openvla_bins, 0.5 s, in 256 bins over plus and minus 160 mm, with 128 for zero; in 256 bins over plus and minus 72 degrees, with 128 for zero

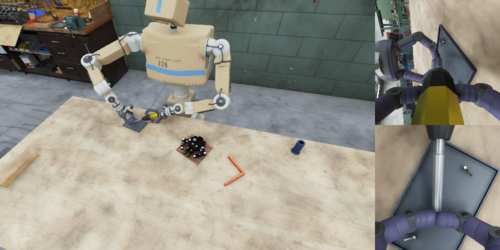R -376 -17 1260, 38 63 67, -3 74 -68, 0, tips 0 -8 130, 0 4 128. L -269 -49 1222, -93 23 29, 37 64 67, 28, tips 0 24 130, 0 -21 130. Base. Camera 916, -5 -68 -73

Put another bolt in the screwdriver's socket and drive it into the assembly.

128 128 128 128 128 128 0 128 129 128 128 129 129 131 127 127 128 128 128 27 128 128 128 128 128 128 128 128 128
